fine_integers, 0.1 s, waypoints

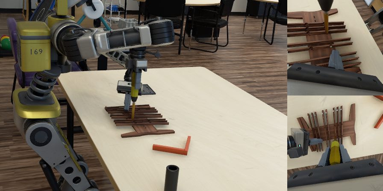R 331 -95 937, 0 -1 -100, 0 -100 1, 31. L 331 -5 797, -32 -56 -77, -87 50 0, 0. Base. Camera -263 -1587 1481, 37 86 -34, 93 -37 7
33137,-9467,93716,31326,5,-37,3066,33059,-543,79698,12524,-21665,4574,0,0,0,0

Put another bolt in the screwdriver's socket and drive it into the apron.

33158,-9540,93392,31377,-6,-9,2069,33057,-550,79304,12548,-21684,4537,16,-53,0,1
